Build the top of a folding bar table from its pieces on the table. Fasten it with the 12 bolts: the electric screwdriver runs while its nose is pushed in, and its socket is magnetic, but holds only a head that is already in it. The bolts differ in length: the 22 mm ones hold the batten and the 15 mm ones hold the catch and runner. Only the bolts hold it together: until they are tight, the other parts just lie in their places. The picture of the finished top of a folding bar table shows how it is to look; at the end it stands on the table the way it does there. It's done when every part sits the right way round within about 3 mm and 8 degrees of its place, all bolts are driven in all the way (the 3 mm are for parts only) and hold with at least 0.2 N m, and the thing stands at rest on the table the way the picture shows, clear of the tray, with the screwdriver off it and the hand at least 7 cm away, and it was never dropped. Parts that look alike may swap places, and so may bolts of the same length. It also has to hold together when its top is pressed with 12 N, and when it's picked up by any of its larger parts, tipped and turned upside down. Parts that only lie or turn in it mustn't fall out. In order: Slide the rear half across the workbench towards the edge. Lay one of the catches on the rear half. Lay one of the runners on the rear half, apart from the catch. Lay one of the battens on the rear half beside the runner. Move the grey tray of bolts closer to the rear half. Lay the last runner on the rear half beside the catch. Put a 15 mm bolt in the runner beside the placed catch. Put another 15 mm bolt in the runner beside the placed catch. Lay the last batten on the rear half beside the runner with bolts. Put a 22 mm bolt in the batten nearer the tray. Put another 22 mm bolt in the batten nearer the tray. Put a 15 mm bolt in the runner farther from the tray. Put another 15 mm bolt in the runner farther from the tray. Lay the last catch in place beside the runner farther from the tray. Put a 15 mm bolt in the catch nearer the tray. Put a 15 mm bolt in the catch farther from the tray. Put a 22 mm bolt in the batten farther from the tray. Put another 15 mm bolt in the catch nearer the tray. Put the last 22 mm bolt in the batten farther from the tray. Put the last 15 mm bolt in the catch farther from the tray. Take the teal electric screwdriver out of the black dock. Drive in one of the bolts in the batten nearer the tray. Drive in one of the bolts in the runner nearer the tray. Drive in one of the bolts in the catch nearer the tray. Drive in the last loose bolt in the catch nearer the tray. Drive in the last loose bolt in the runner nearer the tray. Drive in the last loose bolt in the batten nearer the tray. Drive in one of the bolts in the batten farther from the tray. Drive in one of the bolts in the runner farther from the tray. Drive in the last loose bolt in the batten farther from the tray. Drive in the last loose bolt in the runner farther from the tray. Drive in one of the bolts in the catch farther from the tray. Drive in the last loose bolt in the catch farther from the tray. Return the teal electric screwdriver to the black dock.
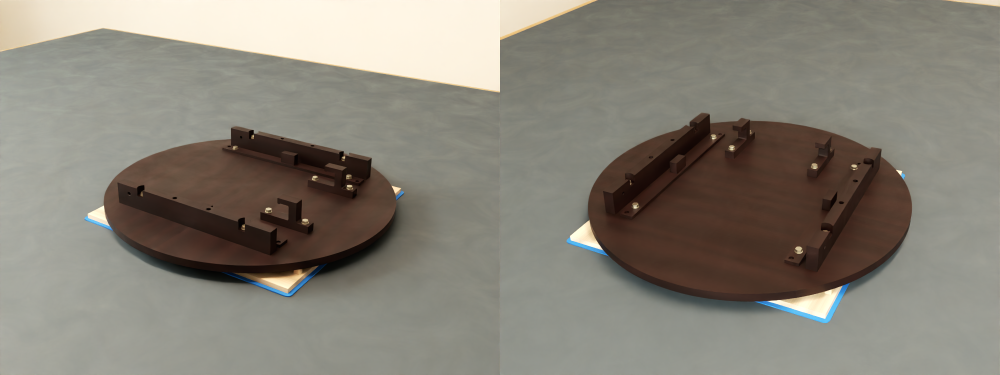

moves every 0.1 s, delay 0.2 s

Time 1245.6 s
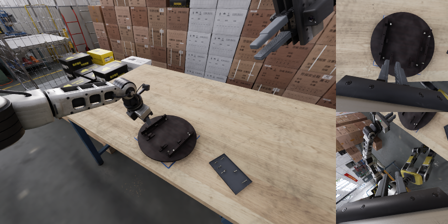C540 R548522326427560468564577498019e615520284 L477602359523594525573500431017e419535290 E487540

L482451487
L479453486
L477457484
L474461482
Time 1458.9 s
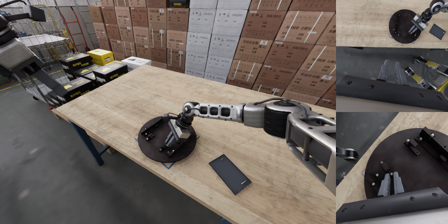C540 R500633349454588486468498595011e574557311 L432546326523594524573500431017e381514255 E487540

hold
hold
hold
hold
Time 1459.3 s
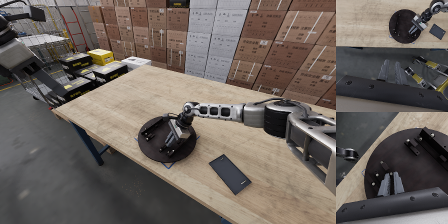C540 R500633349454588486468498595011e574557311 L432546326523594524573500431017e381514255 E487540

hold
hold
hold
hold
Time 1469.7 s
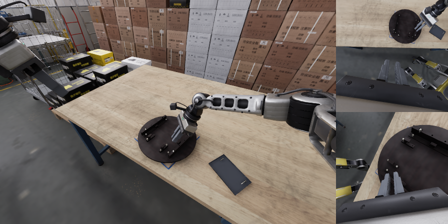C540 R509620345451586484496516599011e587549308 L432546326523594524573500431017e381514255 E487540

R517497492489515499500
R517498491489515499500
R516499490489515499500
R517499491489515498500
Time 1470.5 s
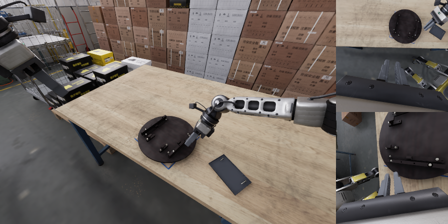C540 R523618337446582480539545580011e600547300 L432546326523594524573500431017e381514255 E487540

R516499491488514498500
R516499491488514497500
R517500492488514498500
R518501492488514498500
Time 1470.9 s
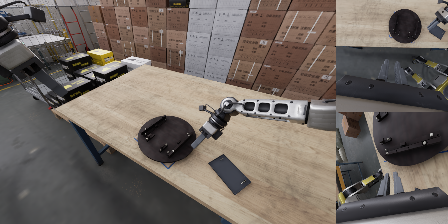C540 R530618333443579477556557560011e605546296 L432546326523594524573500431017e381514255 E487540

R518501491487514498500
R517500491487514497500e509494492
R516500491488513497500
R516499492488513497500
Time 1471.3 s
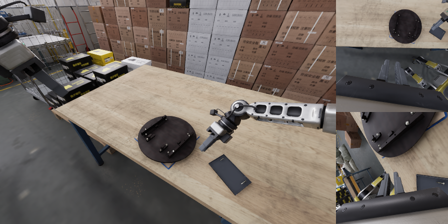C540 R538618329441577475568564535011e609544292 L432546326523594524573500431017e381514255 E487540

R517500491487514497500
R517500491487513497500
R517500490487513498500
R517501490487513497500
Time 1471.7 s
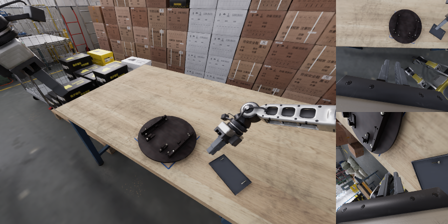C540 R545618325438574473575565508011e613542287 L432546326523594524573500431017e381514255 E487540

R517502491487513497500
R516501492487513497500
R517500492487512496500
R517501491487512496500
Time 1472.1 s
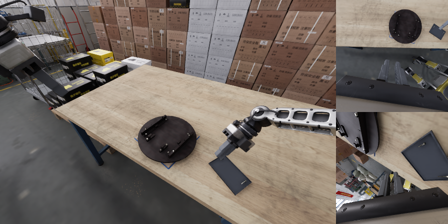C540 R552618321436571471577561480011e616542283 L432546326523594524573500431017e381514255 E487540

R517502491486512497500
R517502491486512497500
R517500492487512496500
R517501491486512496500
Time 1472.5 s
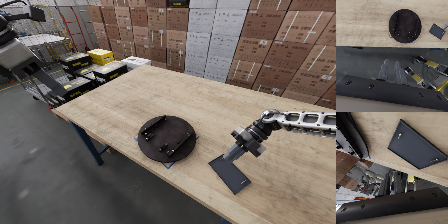C540 R559619318434568469573551455011e618541279 L432546326523594524573500431017e381514255 E487540

R517502491486512496500
R517503491486512496500
R517503491486512496500
R516502491486511496500
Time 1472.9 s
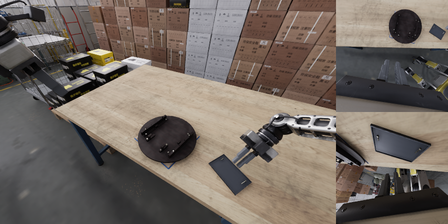C540 R567620314432565468565535433011e620540276 L432546326523594524573500431017e381514255 E487540

R515502492486511496500
R514504492486511496500
R514507493486511496500
R512510494488509496500
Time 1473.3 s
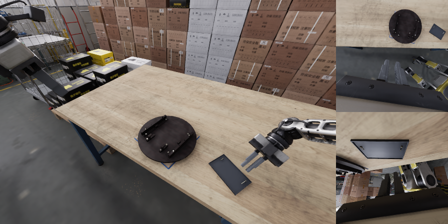C540 R573621310430562466554515417011e621540274 L432546326523594524573500431017e381514255 E487540

R509512495491507497500
R506511496494504498500
R503508498
R501505499
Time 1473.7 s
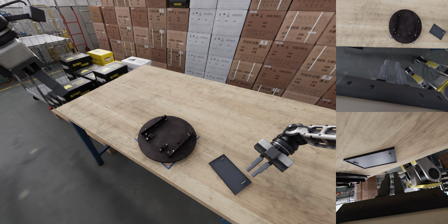C540 R578625308428560465545501410011e620542275 L432546326523594524573500431017e381514255 E487540

R500502500500500500500
hold
R500500500
hold
hold
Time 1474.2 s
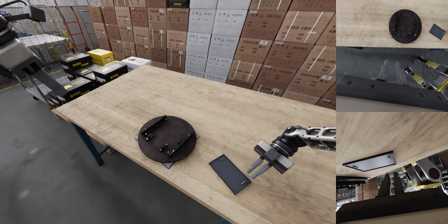C540 R578627307428560464544500410011e620543276 L432546326523594524573500431017e381514255 E487540

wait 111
R501503500
R501507500
R501513499
R500518498e493507511
R499519498
R499517500501499500503
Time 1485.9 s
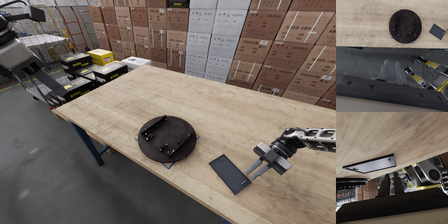C540 R578631307428560464545500410011e618545279 L432546326523594524573500431017e381514255 E487540

R500513499
R500507500500498500500
R500503501500497500495
R500500502500495499500
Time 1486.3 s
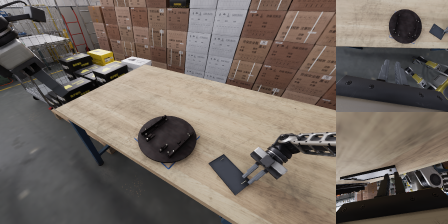C540 R578637307429560464546500411014e615548282 L432546326523594524573500431017e381514255 E487540

R500500502500494499500
R500500502500494500500
R500501501500495500500
R499501500500496500500
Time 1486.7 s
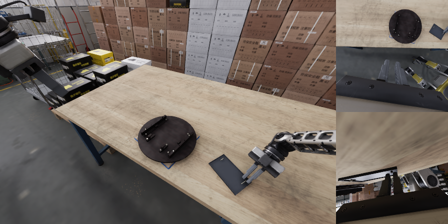C540 R578638307432560458552500415008e613550284 L432546326523594524573500431017e381514255 E487540

R499502500500497500500
R499503500
R499503500
R500502500
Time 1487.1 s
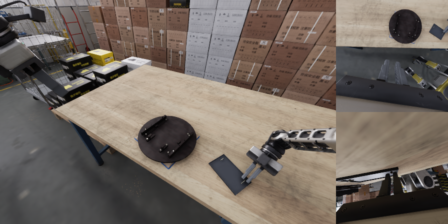C540 R578638308434560455557500418008e612551286 L432546326523594524573500431017e381514255 E487540

hold
hold
R500500500500500500492
hold
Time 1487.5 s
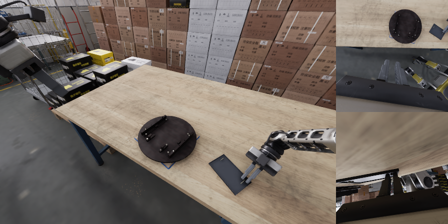C540 R578639308434560455557500418008e612551286 L432546326523594524573500431017e381514255 E487540

hold
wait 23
R500498500
R500495500
R498489501502500501500
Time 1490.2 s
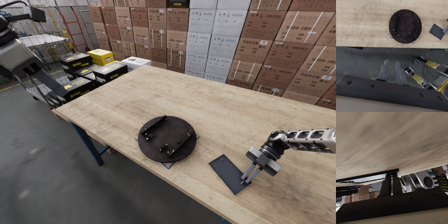C540 R578639307434560455557500418006e612551286 L432546326523594524573500431017e381514255 E487540

R496481503505498501500
R492477508509496502500
R486477514512495503500
R482479518515494504500
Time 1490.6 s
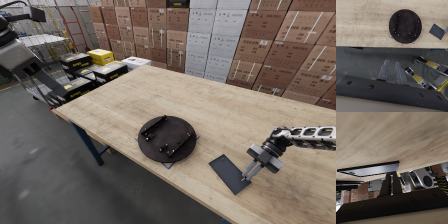C540 R576632309435563458559507420006e616546283 L432546326523594524573500431017e381514255 E487540

R479483521517493504500
R478487523517492503500
R476490525517492503500
R475492525517492503500
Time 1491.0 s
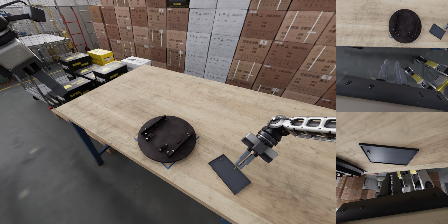C540 R567624318435569467566528431006e617542281 L432546326523594524573500431017e381514255 E487540

R475493525517492502500
R475494524516492501500
R474494524516491501500
R474494525517491501500
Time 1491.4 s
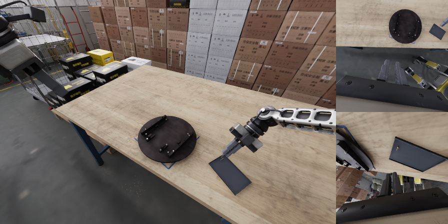C540 R556621329437574476573545449006e614542285 L432546326523594524573500431017e381514255 E487540

R475494525517491500500e490497514
R475494524516491499500
R475494525516491499500
R475496525516491499500
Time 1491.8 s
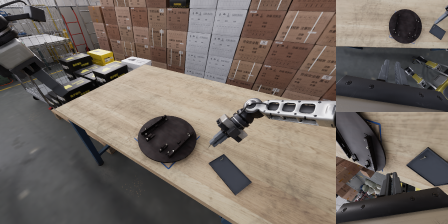C540 R545618340440579487579555472006e610541292 L432545326523594524573500431017e382514255 E487540

R475497525516491499500
R476497525516490498500
R477498526516490497500
R477498526516490497500
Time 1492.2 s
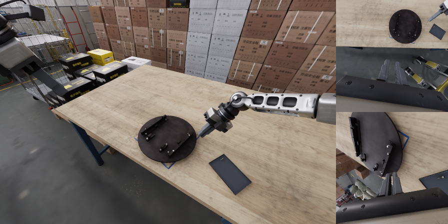C540 R535616351443582497582557498006e603541298 L432545326523594524573500431017e382514255 E487540

R477497526516490497500
R476497525515490496500
R475498526515490495500
R474499526515490495500
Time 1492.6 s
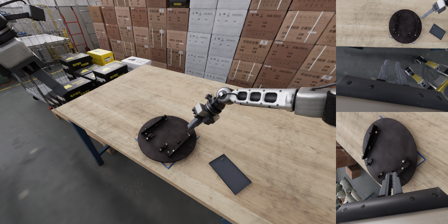C540 R525615362447585508583550523006e595542305 L432545326523594524573500431017e381514255 E487540

R475500525515490495500
R476500526514490494500
R476500526514489493500
R475501527514489493500
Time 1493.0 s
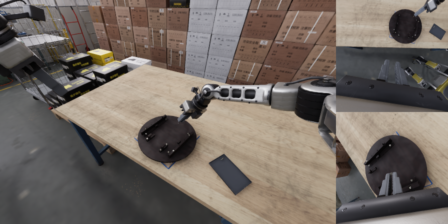C540 R514615374452586519582535546006e583543311 L432545326522594524573500431017e381514255 E487540

R475503526514490493500
R475506524514490493500
R477510522513490492500
R480513519511491493500
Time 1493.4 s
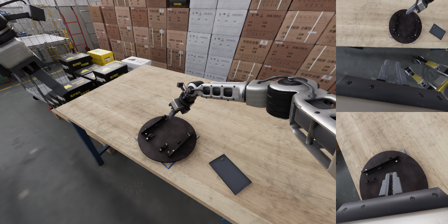C540 R503616385458586529575515564006e568545316 L432545326522594524573500431017e382514255 E487540

R485516514508494495500
R491516508505496497500
R496512504
R499508502501500499500
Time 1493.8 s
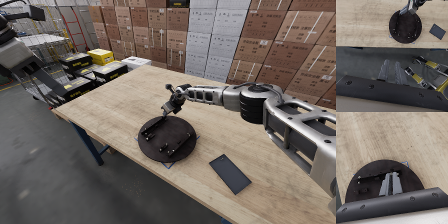C540 R496622391462585535569501573006e556550316 L432545326523594524573500431017e382514255 E487540

hold
hold
hold
hold
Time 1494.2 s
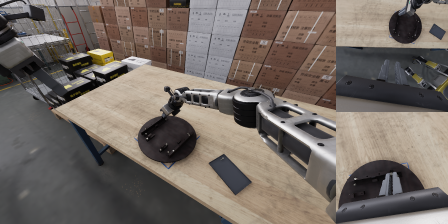C540 R496624392462585536569500573006e554551316 L432545326523594524573500431017e382514255 E487540

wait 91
R499500501
R497501502
R496502503
R496503504
R497503503
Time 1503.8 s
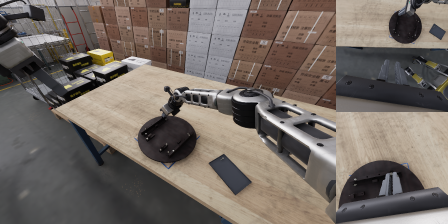C540 R495625392462585536569500573006e551552315 L432545326523594524573500431017e381514255 E487540

R498505502
R499505501
R500504500
hold
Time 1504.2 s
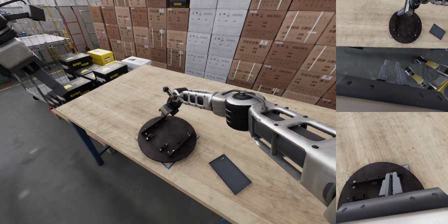C540 R494627393462585536569500573006e548554315 L432545326523594524573500431017e381514255 E487540

hold
R500500500
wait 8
R499500500
hold
R499502501
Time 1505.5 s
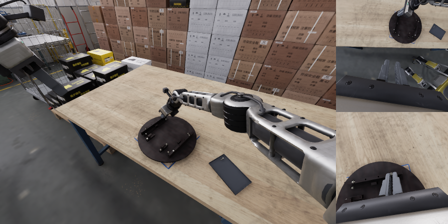C540 R494627393462585536569500573006e548555315 L432545326523594524573500431017e382514255 E487540

R499503501
R498503501
R499503501
hold
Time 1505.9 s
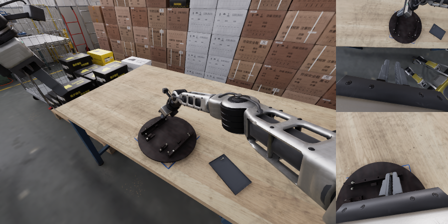C540 R493628394462585536569500573006e545555314 L432545326523594524573500431017e382514255 E487540

hold
hold
hold
hold
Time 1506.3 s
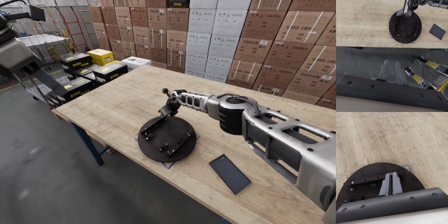C540 R493628394462585536569500573006e545556314 L432545326523594524573500431017e381514255 E487540

hold
hold
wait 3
R501500499
R502499498
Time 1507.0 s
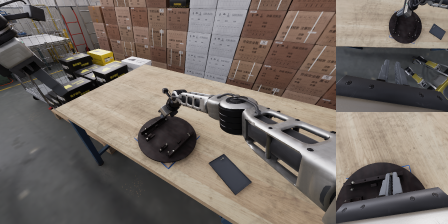C540 R493628394462585536569500573006e545556314 L432545326523594524573500431017e382514255 E487540

hold
R501499499
R500500499
R501502500
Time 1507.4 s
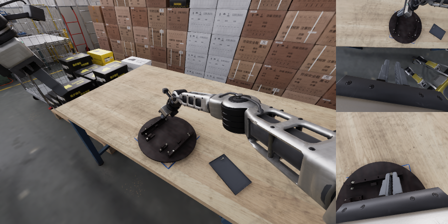C540 R494628393462585536569500573006e547555314 L432545326523594524573500431017e381514255 E487540

R501503500
hold
hold
hold
